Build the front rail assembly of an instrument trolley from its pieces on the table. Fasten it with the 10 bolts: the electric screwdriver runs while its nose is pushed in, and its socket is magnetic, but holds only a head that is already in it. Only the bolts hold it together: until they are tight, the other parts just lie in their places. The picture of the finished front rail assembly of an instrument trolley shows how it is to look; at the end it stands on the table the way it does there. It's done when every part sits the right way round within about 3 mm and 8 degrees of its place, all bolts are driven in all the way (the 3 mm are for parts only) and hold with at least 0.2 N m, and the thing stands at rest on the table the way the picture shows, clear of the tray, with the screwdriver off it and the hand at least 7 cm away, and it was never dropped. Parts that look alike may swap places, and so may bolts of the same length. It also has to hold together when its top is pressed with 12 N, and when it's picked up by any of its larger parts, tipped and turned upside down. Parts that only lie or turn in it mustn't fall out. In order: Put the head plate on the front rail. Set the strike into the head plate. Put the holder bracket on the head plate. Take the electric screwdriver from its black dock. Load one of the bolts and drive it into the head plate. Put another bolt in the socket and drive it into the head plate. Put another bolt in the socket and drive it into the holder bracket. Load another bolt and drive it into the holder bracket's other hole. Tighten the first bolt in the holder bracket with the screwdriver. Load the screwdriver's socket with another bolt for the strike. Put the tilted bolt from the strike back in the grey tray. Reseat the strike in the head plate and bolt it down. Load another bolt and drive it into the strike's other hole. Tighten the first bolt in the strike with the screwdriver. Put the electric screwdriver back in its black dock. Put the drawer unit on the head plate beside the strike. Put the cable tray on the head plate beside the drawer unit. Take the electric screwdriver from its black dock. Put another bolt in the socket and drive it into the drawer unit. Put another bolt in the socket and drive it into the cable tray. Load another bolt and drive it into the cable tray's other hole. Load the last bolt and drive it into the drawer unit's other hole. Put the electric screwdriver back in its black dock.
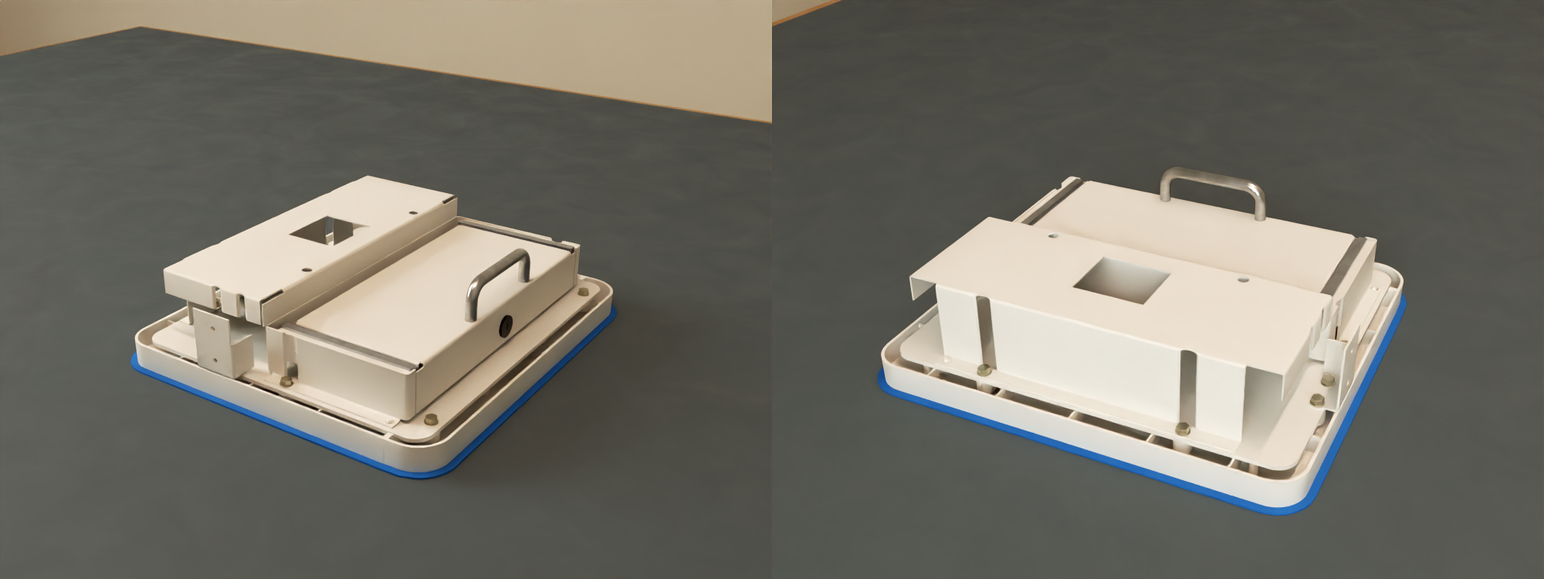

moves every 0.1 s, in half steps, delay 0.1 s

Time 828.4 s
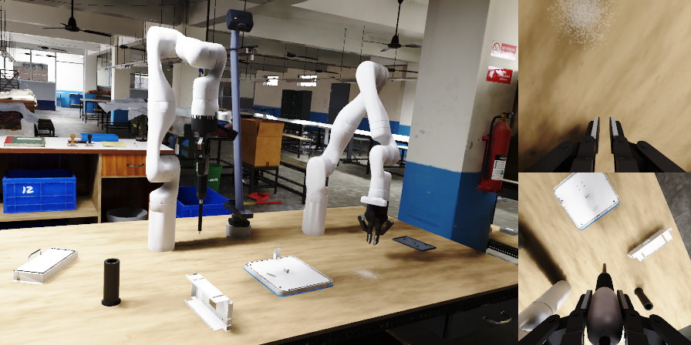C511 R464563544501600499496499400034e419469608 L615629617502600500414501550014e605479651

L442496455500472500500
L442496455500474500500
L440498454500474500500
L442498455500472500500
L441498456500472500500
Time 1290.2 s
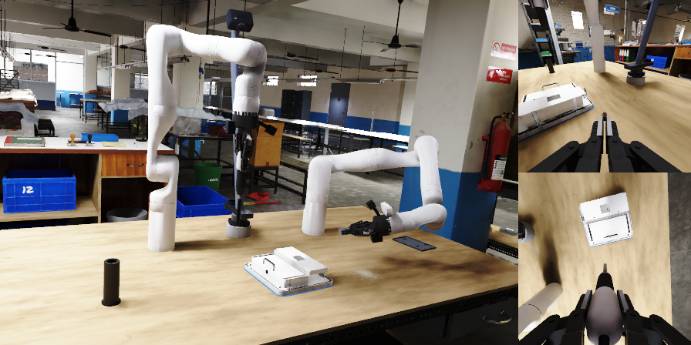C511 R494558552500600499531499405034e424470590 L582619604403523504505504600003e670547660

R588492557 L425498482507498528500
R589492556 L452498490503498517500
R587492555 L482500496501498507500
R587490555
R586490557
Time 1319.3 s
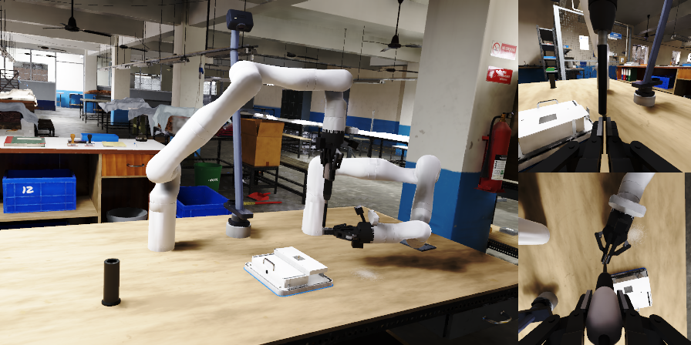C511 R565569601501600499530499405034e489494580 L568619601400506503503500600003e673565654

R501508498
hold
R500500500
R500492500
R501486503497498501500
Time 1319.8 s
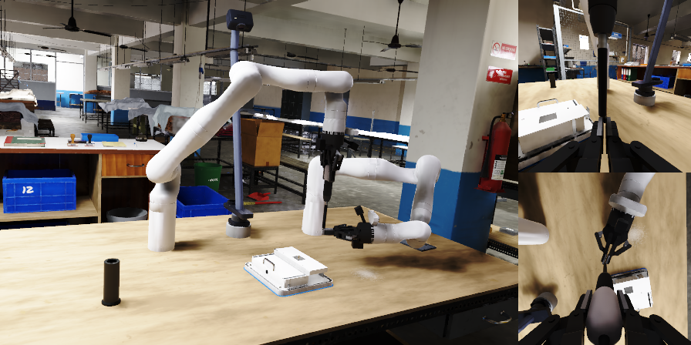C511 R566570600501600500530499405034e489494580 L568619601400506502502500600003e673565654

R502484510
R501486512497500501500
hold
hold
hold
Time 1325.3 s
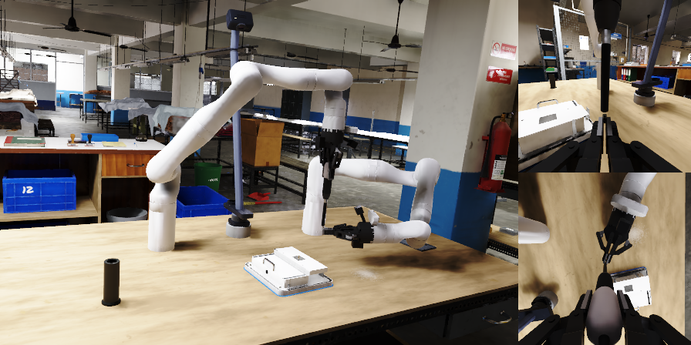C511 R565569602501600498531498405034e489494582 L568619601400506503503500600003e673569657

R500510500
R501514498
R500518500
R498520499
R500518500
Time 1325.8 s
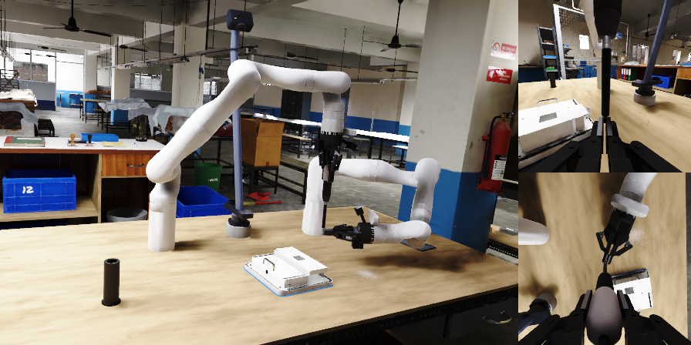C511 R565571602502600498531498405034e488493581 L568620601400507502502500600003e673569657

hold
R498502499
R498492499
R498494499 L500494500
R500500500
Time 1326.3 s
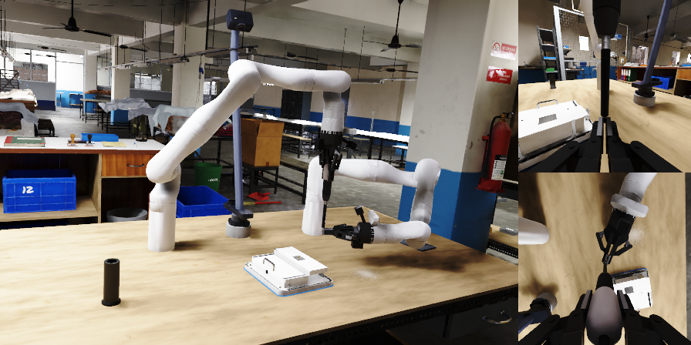C511 R565570602502600498531498405034e488493581 L568619601400505503503501600003e673569657

hold
hold
Re495490524 Le505522513
hold
hold
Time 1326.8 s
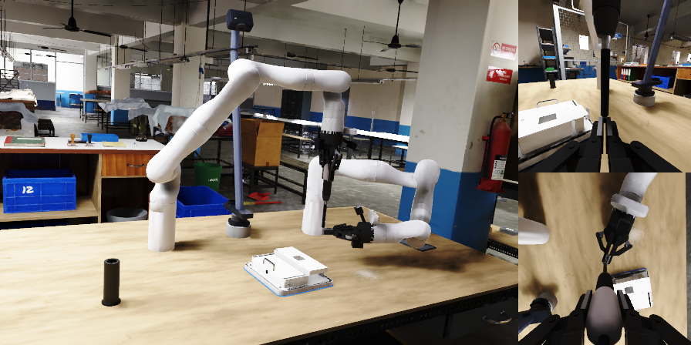C511 R565570602502600499531498405034e488492583 L568619601400506503503500600003e674570658

hold
hold
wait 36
R500496500
R500492500
R500488500
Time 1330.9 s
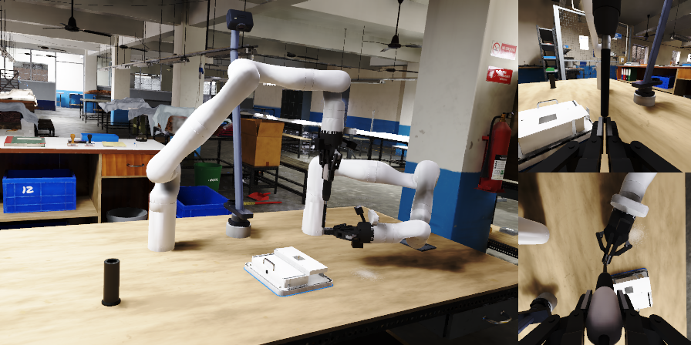C511 R565570602502600499531498405034e487492584 L568619601400506503503501600003e674571659

R500486500
hold
hold
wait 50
R500500500
R500502500
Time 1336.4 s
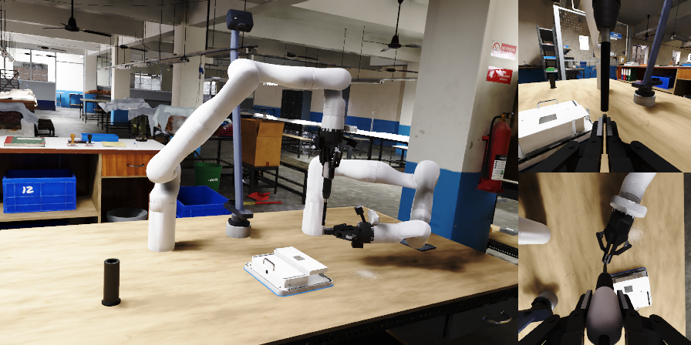C511 R565568602502600499531498405034e487492584 L568619601400506503503501600003e674571659

R500506500
R500508500
R500512500
R500516500
R500518500 L500498500499500502500
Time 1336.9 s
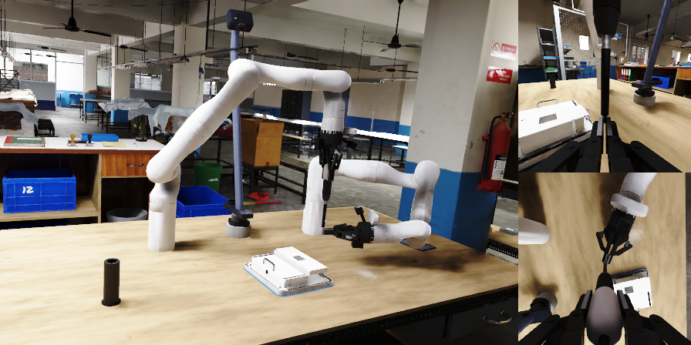C511 R565570602502600498531498405034e487492584 L568619601400506502502500600003e674571659

R500520500
hold
R500508500 L497494501499500502495
R500494500
R500490500 L500494500
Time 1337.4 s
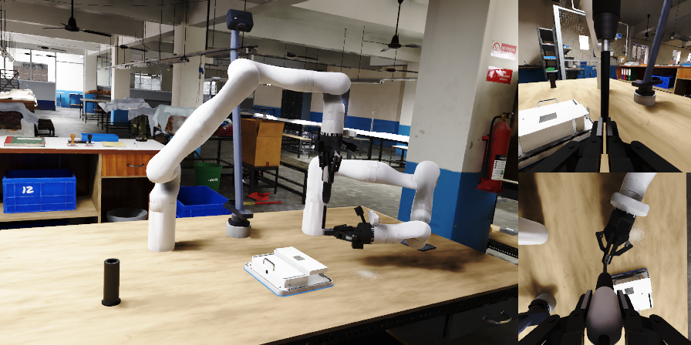C511 R565572602502600498531498405034e487492584 L568620601400506502502501600003e674572659

R499494502
hold
hold
hold
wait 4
L500500500
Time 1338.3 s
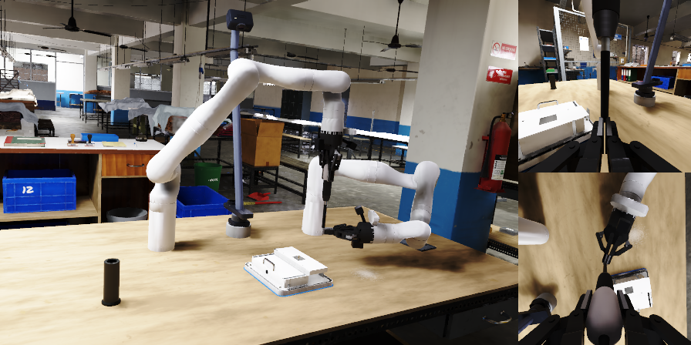C511 R565570602502600498531498405034e487492584 L568619601400505502502501600002e674572659

Re499494521 Le502516510
hold
hold
hold
hold
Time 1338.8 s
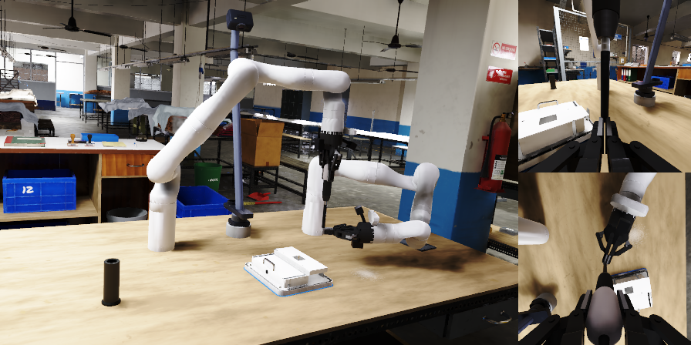C511 R565570602502600498531498405034e487491587 L568619601400505502502501600002e674574660

hold
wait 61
L500502500501500498514
L500502500501500498503
L502500501
R500494500 L509498500
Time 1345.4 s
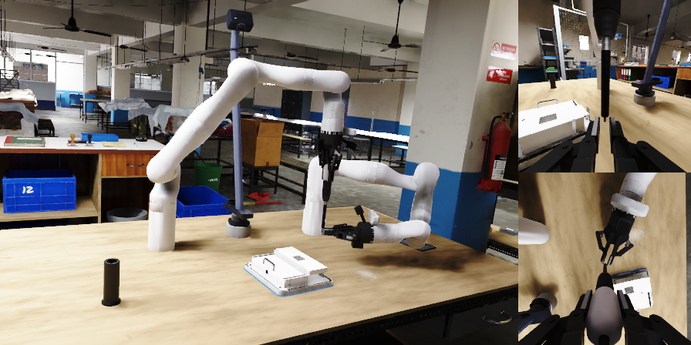C511 R565570602502600498531498405034e487491587 L568619601400506502502501600014e674573660

R499490497 L518498500
R494480488 L530498501503500499500
R487476476 L543498503505500498500
R475484450 L562500510517500488500
R461500428 L577502519532500480500
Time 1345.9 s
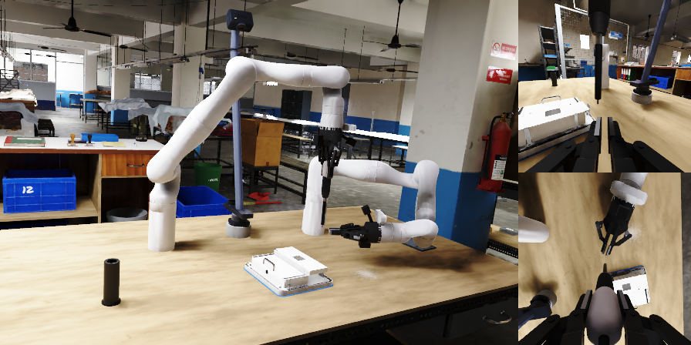C511 R563566598502600498531498405034e485490586 L576619601400508502502497600008e675571662

R455508412 L583500526540498472500
R455508412501500503500 L578502531542498471503
R455508414 L575500533543494470503
R453510413 L573502537543492470503
R453510413 L574502540541490469496
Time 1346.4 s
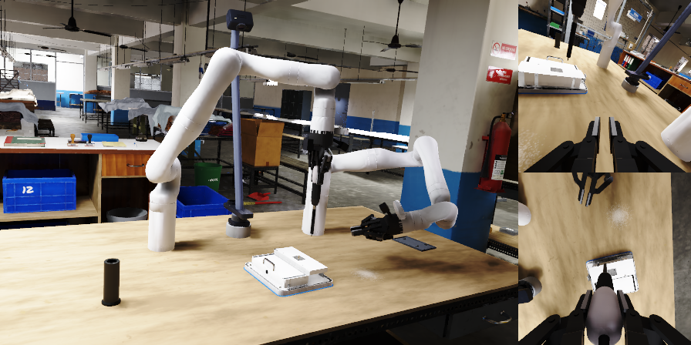C511 R551569576501600499531499405034e473485577 L598619609405532506493462592011e671547664

R455510414 L571502542541488469500
R455510414 L570502544541486469500
R455508414 L566502547540484468500
R452510415 L565500549538482467500
R454512416 L565498549536480466500
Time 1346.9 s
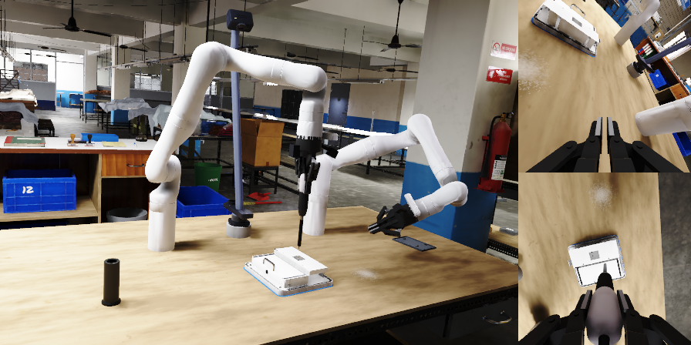C511 R538572553501600499531499405034e462482569 L617620621417555510466437569006e663526667

R464524432 L564500551536478466504
R475540450499500502500 L561500553533476467503
R484552473 L560500555532474466503
R493548486 L561500558530474465495
R499530497 L557500558529472467500
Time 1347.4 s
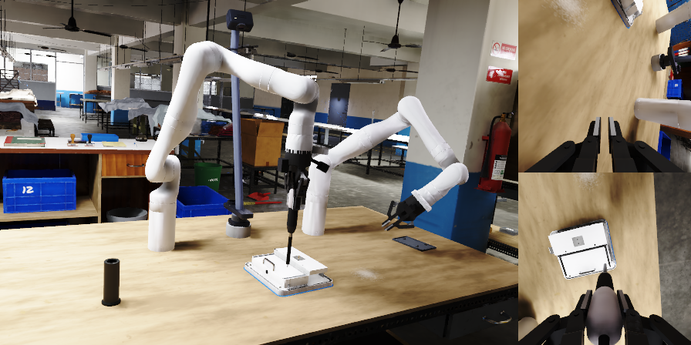C511 R530582539500600499531499405034e458483563 L634619635434574513434435537010e652508669

R500508500500500500500 L556500560527470466500
L555498562523468465500
L553498565522466464492
L552500567521466466500
L551500569519466465500
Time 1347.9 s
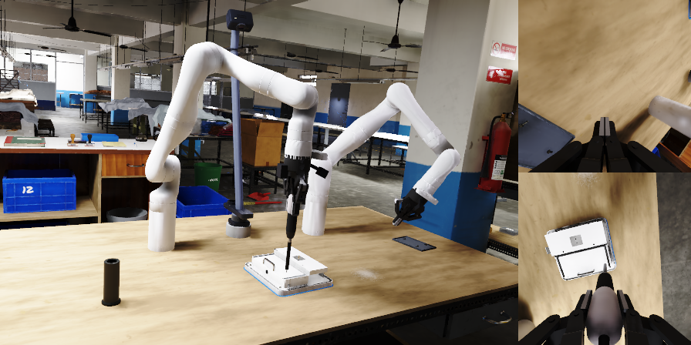C511 R530585538500600499531499405034e459483562 L649619652456588515410455500000e640495673

L548500572516464466500
L547498573515462465500
L544500574510462465500
L544504574508462464500
L535524566507468470500
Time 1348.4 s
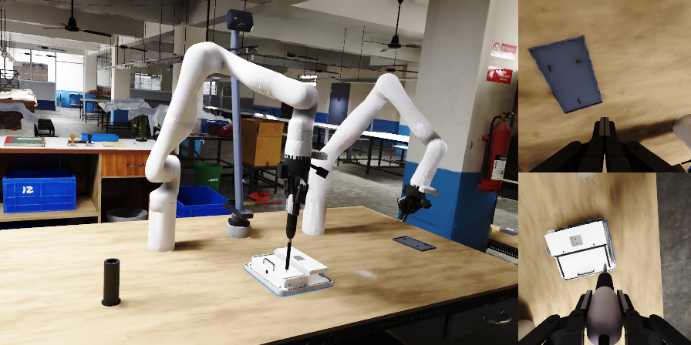C511 R530585538500600499531499405034e459483562 L661619672480597516408487463000e629486677

L527544550505476476500
L513558528502486486500
L506556512
L501536498
hold
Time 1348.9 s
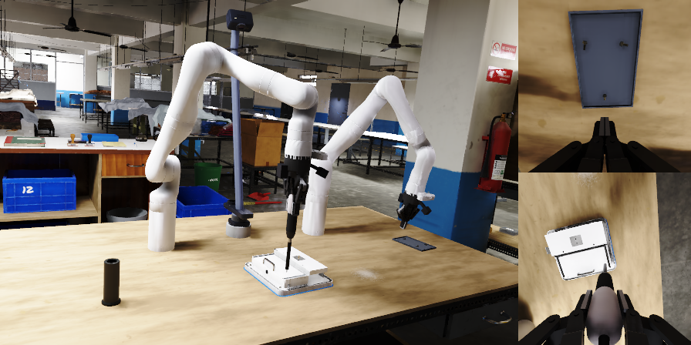C511 R530585538500600499531499405034e459483562 L666631681491598516414501449000e630487678

L501500498
hold
hold
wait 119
R501498498 L500502500
R507498486 L500508500500502500500
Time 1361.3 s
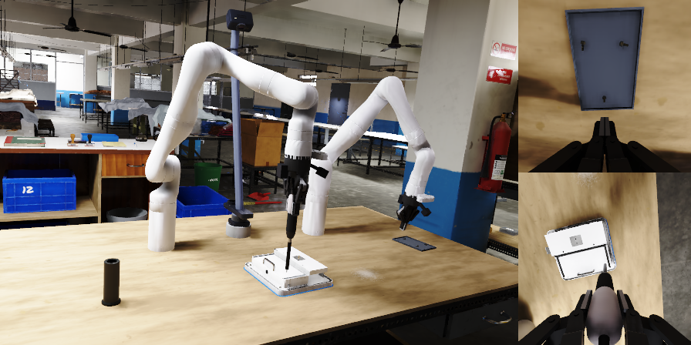C511 R530585538500600499531499405034e459483562 L666632681491598517414501449000e631488677

R513500468503500499500 L500516500500504500500
R514500462 L499522502500506500500
R510500469 L501526503498508499500
R508498484 L501524503
L500522500
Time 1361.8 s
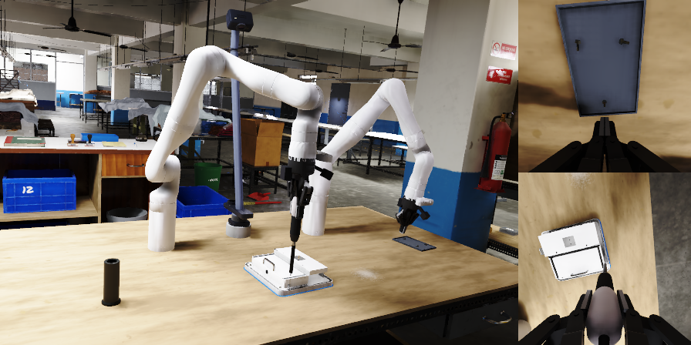C511 R533585532500600500531500405034e461486558 L667636681492598517412501453000e634490677

R500502500 L501516498
R499506502 L499510497
R500514500 L503504495
R500522500 L506502487
R499524502 L510500483
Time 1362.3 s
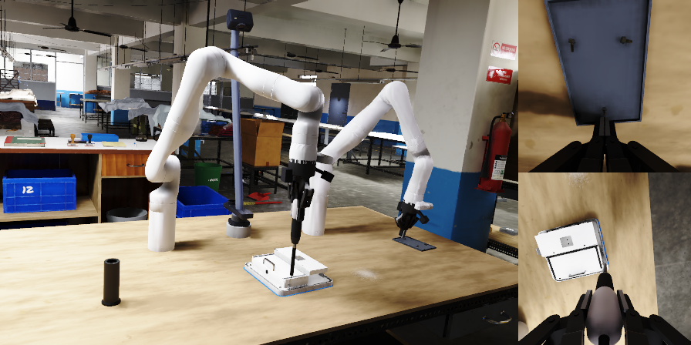C511 R533586531500600500531500405034e462487557 L667640681492598516412501453000e637492677

R499522502 L511498481
R499516502 L506490487495500496506
R498512504 L501476498490500493509
R498504504 L498470508483500490500
L497472505477500487500
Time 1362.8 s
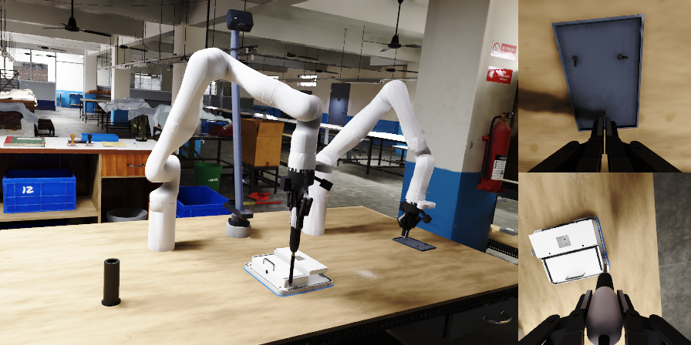C511 R533592531500600500531500405034e463488556 L668638677495599513412501453010e635491678

L498482504482500491500
L502492501491500496500
L500500500
hold
Re504498506
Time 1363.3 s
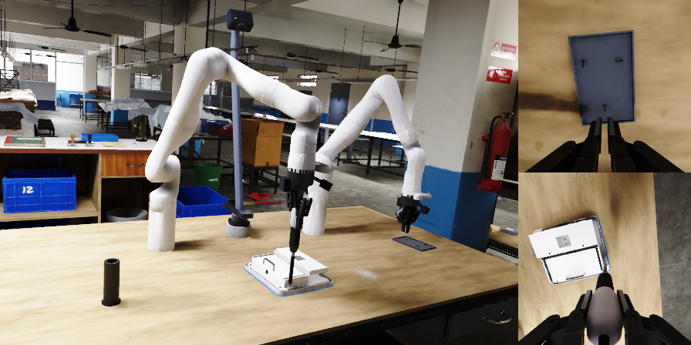C511 R533592532500600500531500405034e462488557 L668634678501600501412502453008e629487688

hold
hold
hold
hold
hold
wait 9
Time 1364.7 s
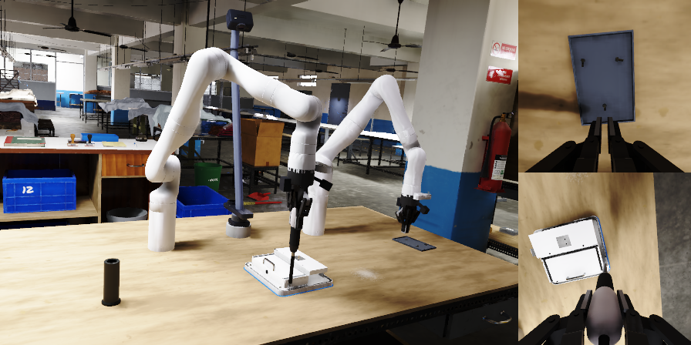C511 R533592532500600500531500405034e463487557 L668634678501600501412501453008e629487688

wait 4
R497500501501500498500
R495502502
R496504500
R500504500
R500504500
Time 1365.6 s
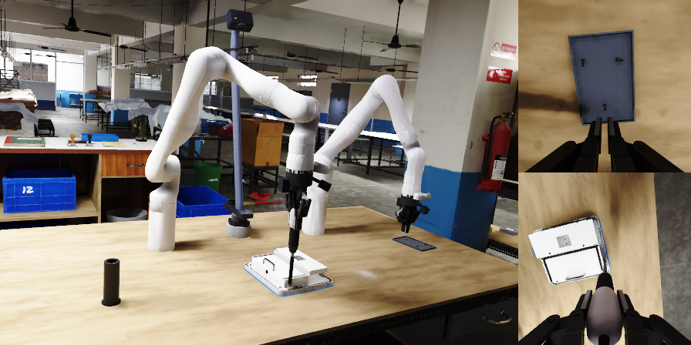C511 R532593532501600500531499405034e462487557 L668634678501600501412501453008e629487688

R500504500
R500504500
R500504500
R499504502
R499504502
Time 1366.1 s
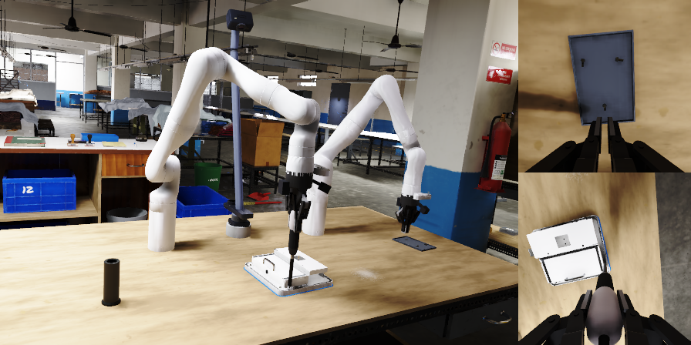C511 R532595532501600500531500405034e462487557 L668634678501600501412502453008e629487688

hold
R500500500
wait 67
R500504500
R500508500
R500512500
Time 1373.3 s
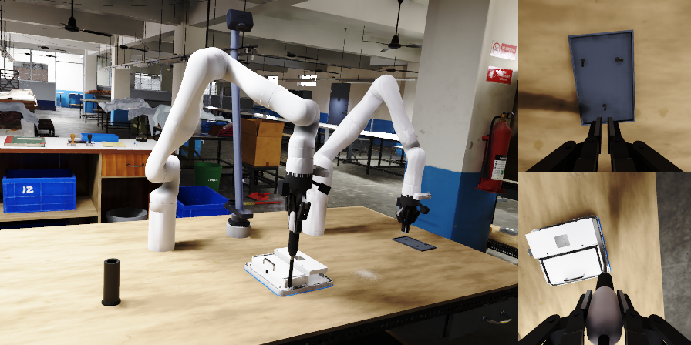C511 R532595532501600500531499405034e462487557 L668634678501600501412502453008e629487688

hold
R499510502
R499512502
hold
hold
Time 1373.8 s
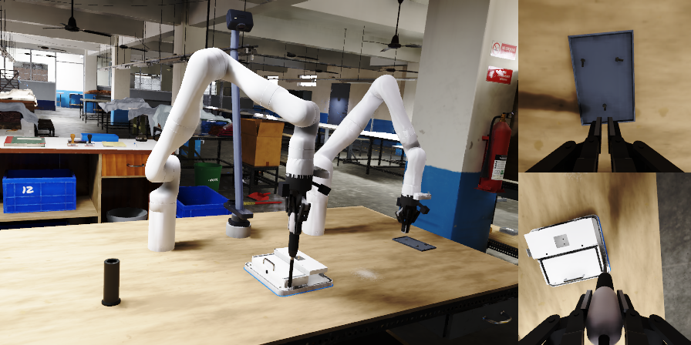C511 R532596532501600500531499405034e463488557 L668634678501600501412501453008e629487688

hold
hold
hold
hold
Re505500503
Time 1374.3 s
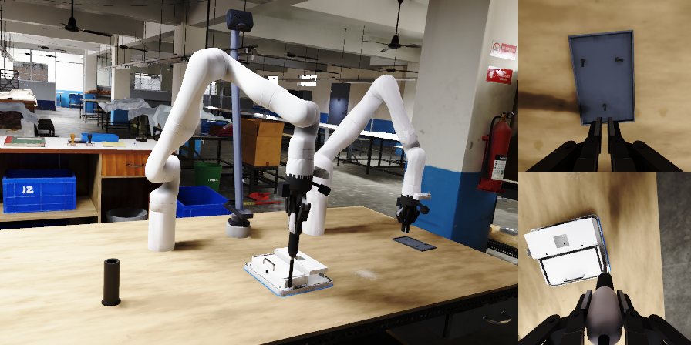C511 R532596532501600500531499405034e463488557 L668634678501600501412501453008e629487688

R499512502
R499512502
hold
hold
R498512499
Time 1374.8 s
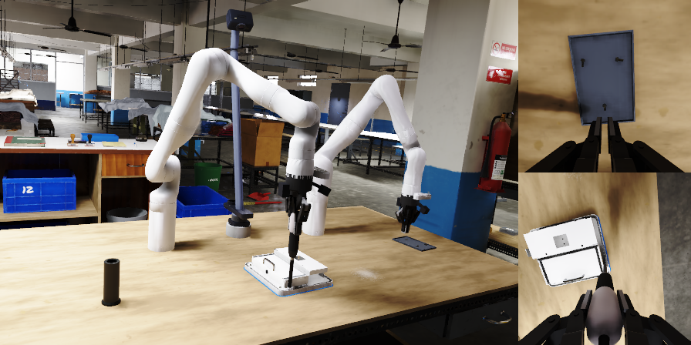C511 R532596532501600500531499405034e463487558 L668634678501600501412502453008e629487688

hold
R499514502
hold
hold
hold
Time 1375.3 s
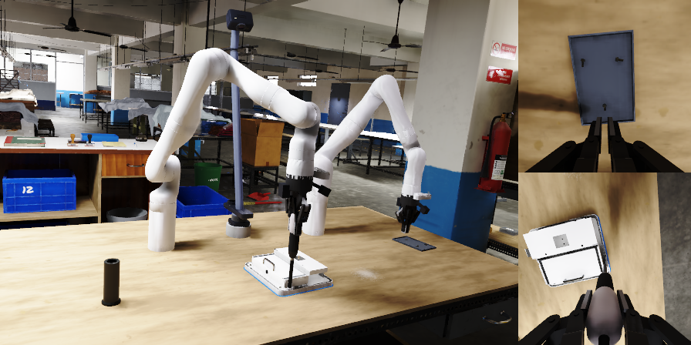C511 R533597532501600499531499405034e464488557 L668634678501600501412501453008e629487688

R498514499
hold
hold
hold
R499514502
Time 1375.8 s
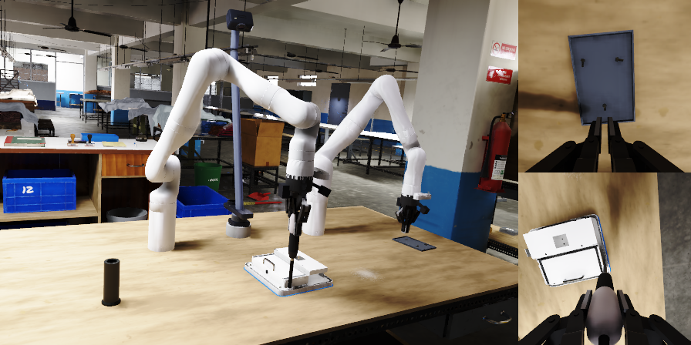C511 R533597532501600500531500405034e464488557 L668634678501600501412501453008e629487688

hold
R497514501
R497516501
hold
hold
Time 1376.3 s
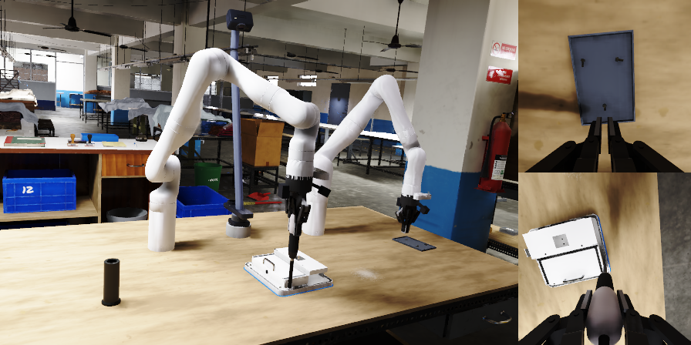C511 R532597532501600500531499405034e464488557 L668634678501600501412501453008e629487688

hold
R497514501
hold
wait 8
R499508502
R499496502
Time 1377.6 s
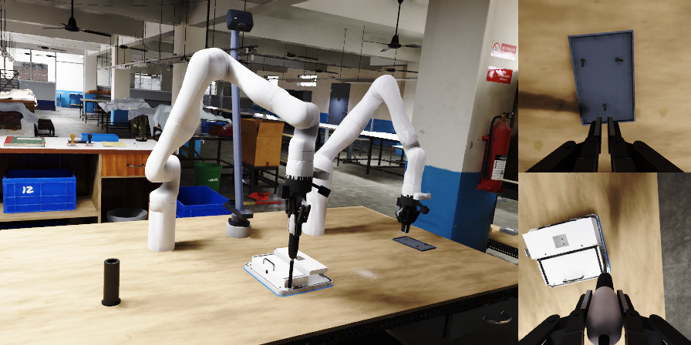C511 R532597532501600500531499405034e463488557 L668634678501600501412501453008e629487688

R499484502
R499478502
R500472500
hold
hold
